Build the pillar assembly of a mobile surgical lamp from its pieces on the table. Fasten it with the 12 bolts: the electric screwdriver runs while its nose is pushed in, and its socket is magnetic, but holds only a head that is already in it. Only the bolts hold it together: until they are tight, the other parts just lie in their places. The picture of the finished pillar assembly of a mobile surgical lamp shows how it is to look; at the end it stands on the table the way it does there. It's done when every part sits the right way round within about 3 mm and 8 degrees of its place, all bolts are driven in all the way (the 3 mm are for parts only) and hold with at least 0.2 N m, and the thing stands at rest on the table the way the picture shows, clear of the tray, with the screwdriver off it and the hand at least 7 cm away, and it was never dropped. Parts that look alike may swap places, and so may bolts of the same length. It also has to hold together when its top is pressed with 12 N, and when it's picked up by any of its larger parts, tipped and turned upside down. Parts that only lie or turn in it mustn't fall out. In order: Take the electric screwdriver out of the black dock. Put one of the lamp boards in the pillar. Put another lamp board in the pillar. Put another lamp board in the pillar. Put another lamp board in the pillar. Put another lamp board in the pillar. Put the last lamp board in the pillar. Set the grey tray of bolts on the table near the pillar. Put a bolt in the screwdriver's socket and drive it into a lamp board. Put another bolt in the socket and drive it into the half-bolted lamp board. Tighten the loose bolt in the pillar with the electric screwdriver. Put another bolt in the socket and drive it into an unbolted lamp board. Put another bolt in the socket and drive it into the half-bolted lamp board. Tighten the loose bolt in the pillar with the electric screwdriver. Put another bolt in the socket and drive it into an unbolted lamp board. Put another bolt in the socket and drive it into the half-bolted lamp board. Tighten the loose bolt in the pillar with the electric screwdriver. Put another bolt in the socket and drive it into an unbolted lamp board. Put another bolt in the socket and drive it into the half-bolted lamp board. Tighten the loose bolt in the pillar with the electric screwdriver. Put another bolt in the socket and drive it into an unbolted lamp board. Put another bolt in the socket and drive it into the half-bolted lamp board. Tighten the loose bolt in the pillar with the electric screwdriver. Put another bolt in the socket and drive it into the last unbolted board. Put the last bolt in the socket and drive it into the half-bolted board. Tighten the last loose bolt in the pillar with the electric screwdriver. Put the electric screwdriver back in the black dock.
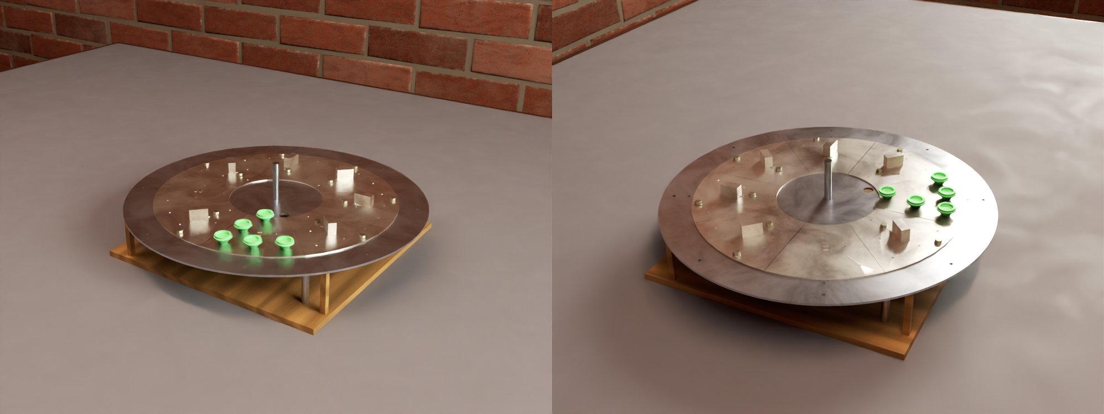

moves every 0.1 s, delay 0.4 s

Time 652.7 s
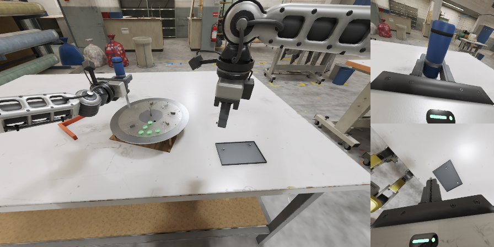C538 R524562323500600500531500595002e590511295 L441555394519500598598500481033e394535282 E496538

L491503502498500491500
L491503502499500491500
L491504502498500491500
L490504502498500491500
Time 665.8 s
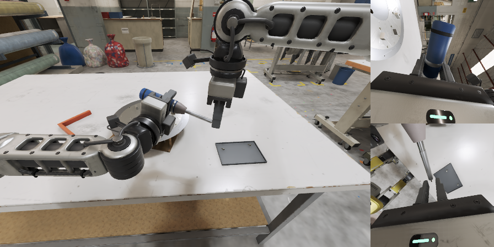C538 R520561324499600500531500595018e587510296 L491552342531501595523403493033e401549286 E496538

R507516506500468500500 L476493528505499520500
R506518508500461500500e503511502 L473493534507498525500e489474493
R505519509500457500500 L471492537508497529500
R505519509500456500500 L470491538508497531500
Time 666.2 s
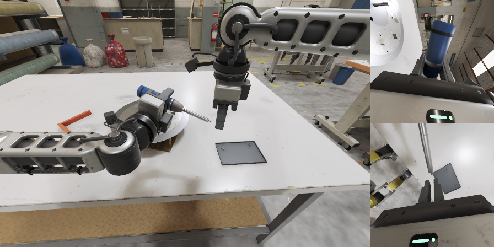C538 R523564324499600500516500599010e590513295 L486551346531501595531405491033e397545284 E496538

R505520509500456500500 L470492539508497531500
R505520509500456500500 L470492539508497531500
R505520508501456500500 L470492539508498531500
R505519509501456500500e501509501 L470492538507498530500e505480502
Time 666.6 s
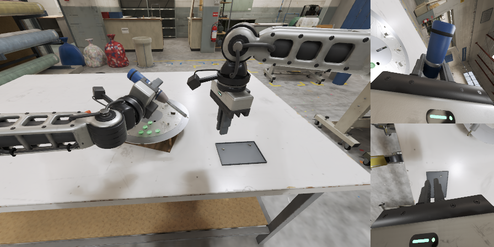C538 R526572327499600499460500591010e591519297 L475548361527502596565425484033e394535282 E496538

R505519509500456500500 L472495534507497528500
R505519509500455500500 L477499529506498524500
R505520509500455500500 L483508521504499518500
R505519510501457500500 L489514514503499512500
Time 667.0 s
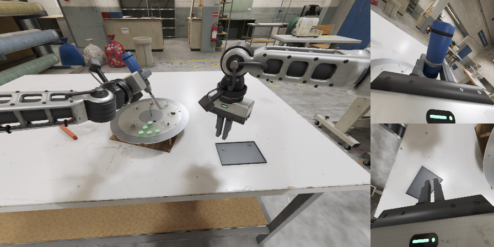C538 R528580331500600500413500549010e592525297 L462545378523502597591464479033e394527281 E496538

R504517508501461500500 L495517506
R504514507500468500500 L499515501
R503509505500477500500e499501501 L500510499500500500500
R502505503500485500500 L501505499
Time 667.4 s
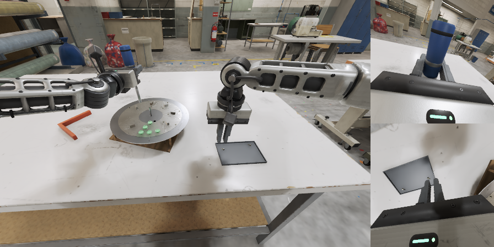C538 R530589335500600499401500486010e592530298 L453546389520501598598496480033e397526283 E496538

R501502501501493500500 L501502499
hold
R500499500500500500500 L500499500
hold
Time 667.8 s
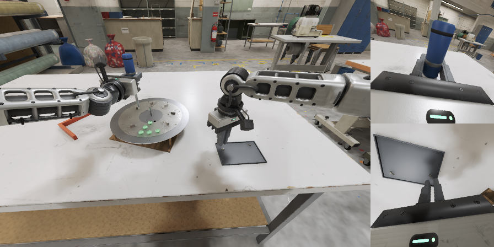C538 R532595338500600499416500446010e591532298 L452553390520501598598500480033e397530284 E496538

hold
hold
hold
hold
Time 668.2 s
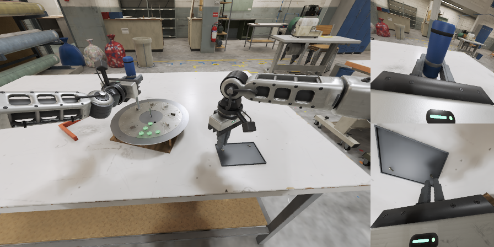C538 R532596338500600500418500443010e591532298 L453554390520501598598499480033e397530284 E496538

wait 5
R501501499500498500500
R502502498500496500500
R503504496500495500500
R504504494500493500500
R505504494500493500500
R504504495500494500500
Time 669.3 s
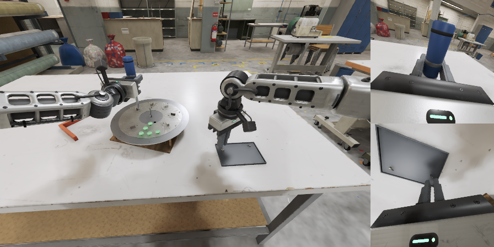C538 R532596338500600500419500441010e592533298 L452554390520501598598499480033e397530284 E496538

R502504497
R501504499
R500505500
R500505500
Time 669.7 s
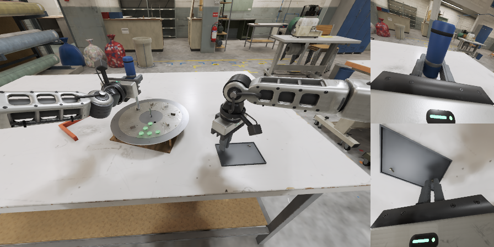C538 R534598336500600500425500434010e594533297 L452554390520501598598499480033e397530284 E496538

R499505500
R499504500
R500503500
R500502500
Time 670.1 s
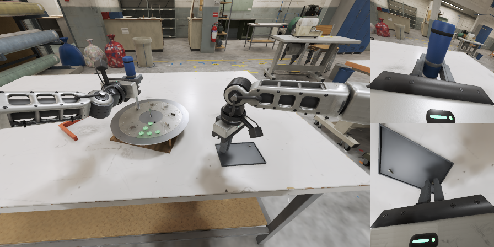C538 R534600335500600500426500433010e594534297 L452554390520501598598499480033e397530284 E496538

hold
hold
R500501500500499500500
hold
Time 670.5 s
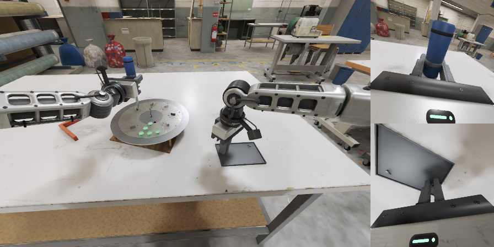C538 R534601335500600500426500433010e594535297 L452554390520501598598499480033e397530284 E496538

hold
hold
hold
R500501500500500500497
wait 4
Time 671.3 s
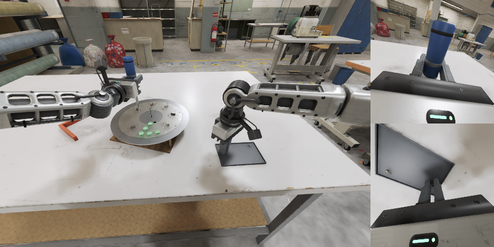C538 R534601335500600500426500433009e594535297 L452554390520501598598499480033e397530284 E496538

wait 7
R501500500
R501498500
R502496499
R503495498
R506496497
R508498496
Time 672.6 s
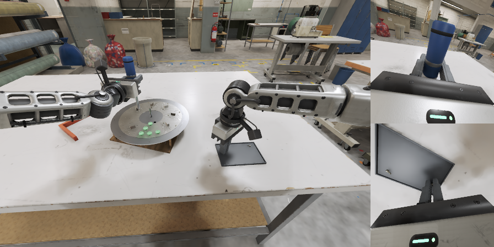C538 R534601335500600500426500433007e594535297 L452554390520501598598499480033e397530284 E496538

R508500496
R507503497
R505504498
R502504499
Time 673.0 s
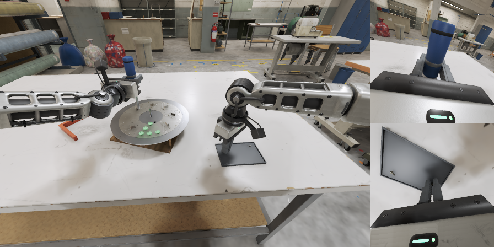C538 R536599334500600500426500433007e596534295 L452554390520501598598499480033e397530284 E496538

R500503500500500500505
hold
hold
hold
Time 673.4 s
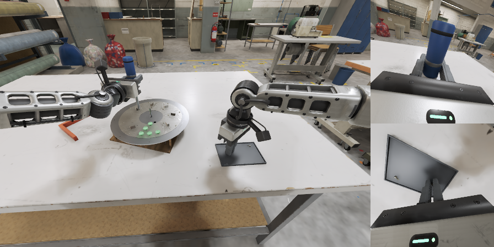C538 R538601333500600500426500433007e598535294 L452554390520501598598499480033e397530284 E496538

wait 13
R500499500
R500497500
R500494500
R500492500
R500492500
R500492500
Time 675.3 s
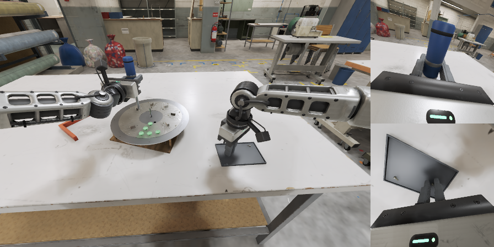C538 R538601333500600500426500433012e598535294 L452554390520501598598499480033e397530284 E496538

R499494500
R498495502500500500503
R496496504
R495497505500500500496
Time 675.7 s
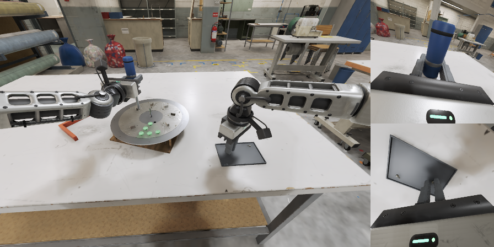C538 R538598334500600500426500433012e598533294 L452554390520501598598499480033e397530284 E496538

R495499505
R496499505
hold
R499500500
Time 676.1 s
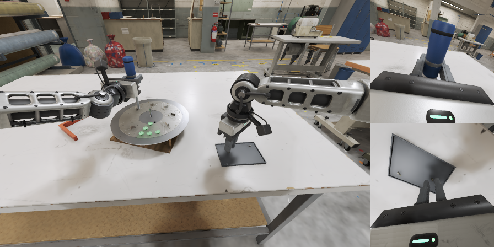C538 R537596335500600500426500433011e596533295 L452554390520501598598499480033e397530284 E496538

hold
hold
hold
hold
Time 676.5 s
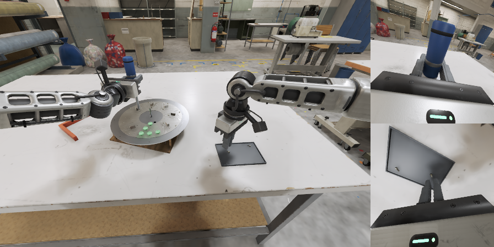C538 R535595336500600500426500433008e595533296 L452554390520501598598499480033e397530284 E496538

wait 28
R500502500 L500500500
R500505500 L501500501
R501509500500501500500 L501501502
R501511500 L500502502
R501510500 L500502501
R500507500 L500501500
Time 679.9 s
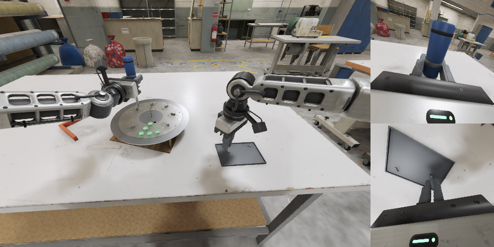C538 R535596336500600500426500433008e595533296 L452554390520501598598499480033e397531284 E496538

R500504500 L500500499
R500503500 L499500498
hold
L500500499
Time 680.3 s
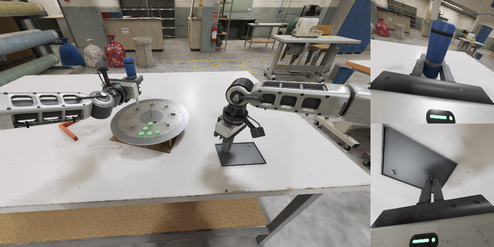C538 R536600336500600500425500433008e595535296 L453555391520501598598499480033e398531285 E496538

L502501500
hold
L501501501
hold
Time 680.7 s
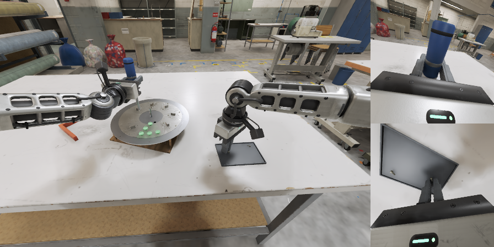C538 R536601336500600500425500433008e595535296 L452555390520501598598499480033e397531285 E496538

L500499501
L499500500
L499501500
hold
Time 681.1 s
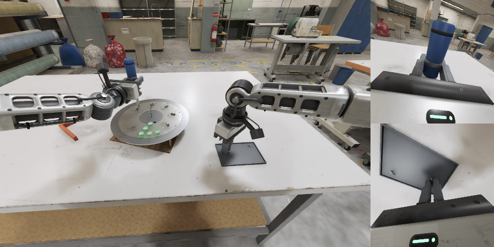C538 R536601336500600500425500433008e595535296 L453556390520501598598499480033e398532285 E496538

L500500500
L500500500
L500501499
hold
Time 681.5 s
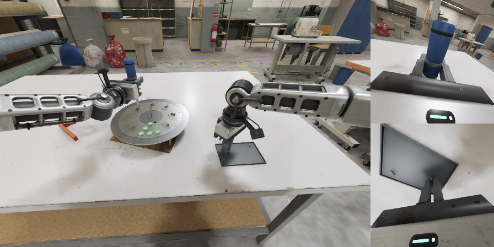C538 R536601336500600500425500433008e595535296 L452556391520501598598499480033e397532285 E496538

L500500499
L501500500
L501500501
hold
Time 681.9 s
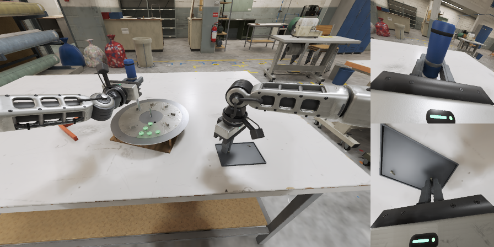C538 R536601336500600500425500433008e595535296 L453556390520500598598499480033e397532285 E496538

L500500501
L500500501501500500500
L500500500
hold
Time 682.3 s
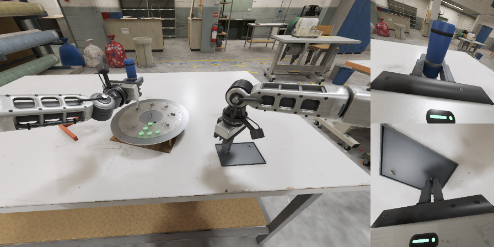C538 R536601336500600500425500433008e595535296 L453556390520501598598500480033e398532285 E496538

hold
hold
hold
hold
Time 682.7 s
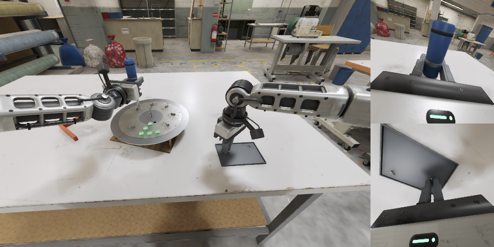C538 R536601336500600500425500433008e595535296 L453556390520501598598500480033e398532285 E496538

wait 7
R500501500500500500493
L500501500
L500502500
L500504500
L500506500
hold
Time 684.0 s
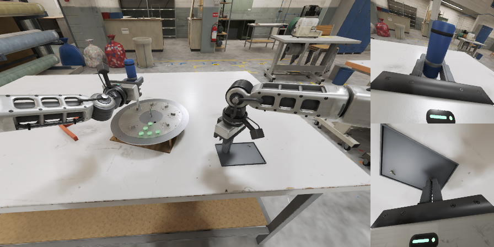C538 R536601336500600500425500433002e595535296 L453556390520501598598500480033e398532285 E496538

L500505501
R500499500500501500500 L500505501
R500497500500502500500 L500505500
R500492501500507500500 L500505500
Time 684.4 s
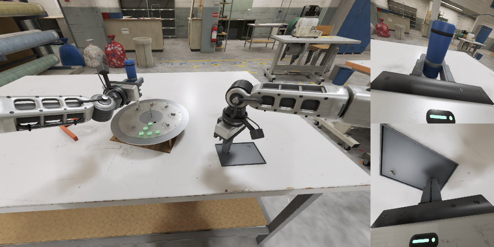C538 R536601336500600500425500433002e595536297 L453557390520500598598500480033e397533285 E496538

R500487500500514500500
R501482500500524500500
R500479499500532500500e501487499 L500505500
R498478498499538500500
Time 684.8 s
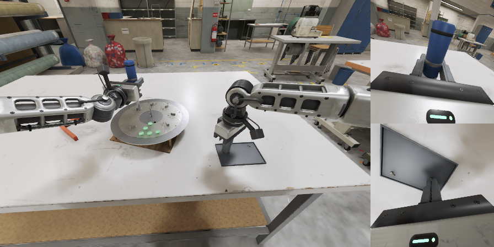C538 R536600336500600500424500435002e595535296 L453557390520500598598500480033e397533285 E496538

R495478496499541500500 L500505501
R494480494499542500500
R492480492500543500500
R492481492500543500500e497487499 L500503501
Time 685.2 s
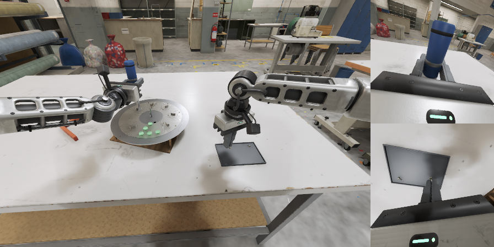C538 R536593336500600500405500469002e595531296 L453558390520500598598500480033e397534285 E496538

R491481491499543500500 L500502501
R491480491499543500500 L500501501
R490480490500543500500 L500499501e502495501
R491481490500544500500 L500499501
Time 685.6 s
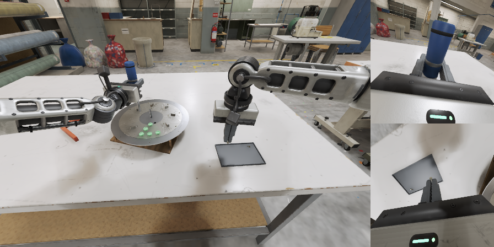C538 R533584333500600500405500530002e595526296 L453558390519500598598500481033e398534285 E496538

R492481491500544500500e497485499
R491481491499543500500
R491482490499542500500
R492483491500538500500
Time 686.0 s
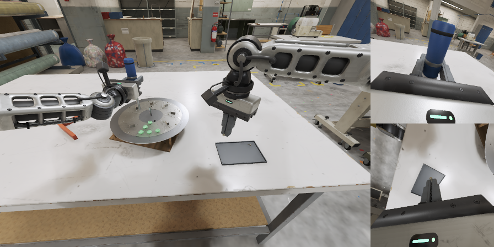C538 R529573329500600500441500581002e593519296 L453554390520501598598499480033e398530285 E496538

R493485493500533500500
R495490495500524500500
R497493497500516500500
hold
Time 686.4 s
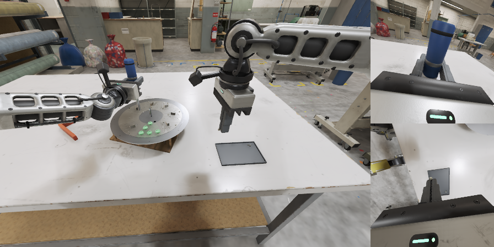C538 R525566325500600499499501600002e591514295 L453556390520501598598499480033e398530285 E496538

R499499500500502500500
hold
hold
hold
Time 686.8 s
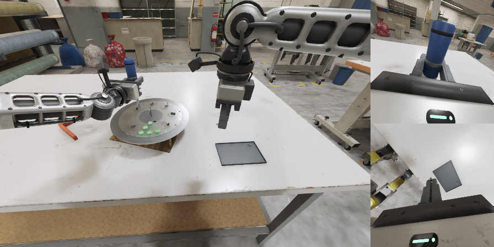C538 R524562323500600500531500595002e590512295 L453556390520501598598500480033e398530285 E496538

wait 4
L500501500
L500503500
L500505500
L500506500
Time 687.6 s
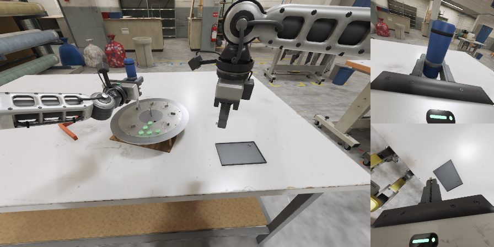C538 R523562323500600500531500595002e590512295 L453556390520501598598499480033e398530285 E496538

L500506500
L500506500
L500506501
L500506501
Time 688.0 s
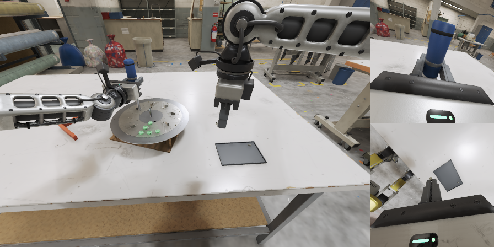C538 R523562323500600500531500595002e590512295 L453556390520500598598500480033e398531285 E496538

hold
L500506500
hold
hold
